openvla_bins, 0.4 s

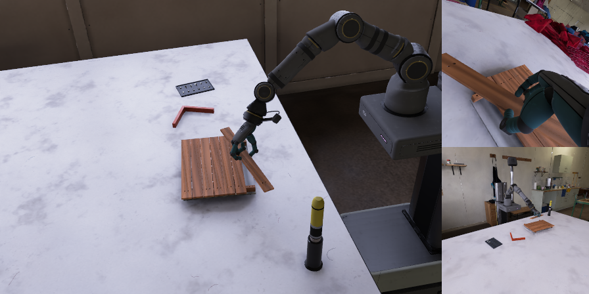R 77 36 1545, 17 91 39, -90 30 -31, 17, tips 14 18 92, 14 58 92, 5 38 53. Base. Camera 1802, -6 -80 -59

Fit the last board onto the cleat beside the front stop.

129 118 135 135 141 149 6 128 128 128 128 128 128 128 128 128 128 128 128
